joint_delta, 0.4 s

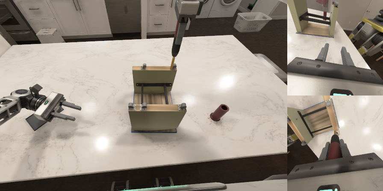R joints 102 28 -91 73 -81 98 -37, 531 -158 1089, 0 0 -100, 99 -14 0, 30. L joints 34 52 -53 60 139 -95 63, 377 262 866, -25 -94 -25, -97 25 0, 40. Torso joints 446. Base. Head -4 53. Camera 113 -5 1311, 60 -4 -80, -7 -100 0

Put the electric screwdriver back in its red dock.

R519496509488510522496490 L499502500503501501501500 B500500500 E500500
